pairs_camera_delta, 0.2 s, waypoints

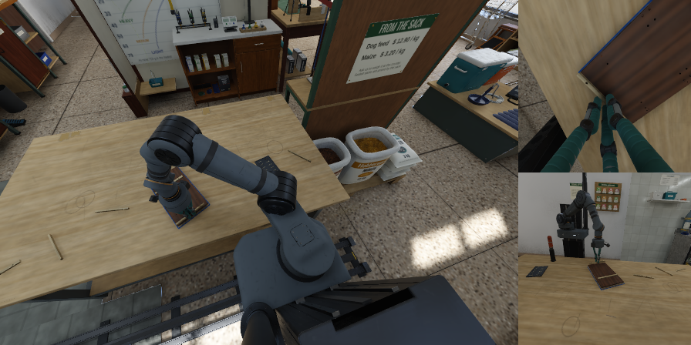R -316 189 793, 0 56 83, -69 -60 41, 12. Base. Camera 804, 0 -56 -83

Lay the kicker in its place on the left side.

position x=+0 y=+3 z=+4 rotation rx=+0.0 ry=+0.2 rz=-0.3 grip=-3 | base forward=+0 left=+1 turn_left=+0.0
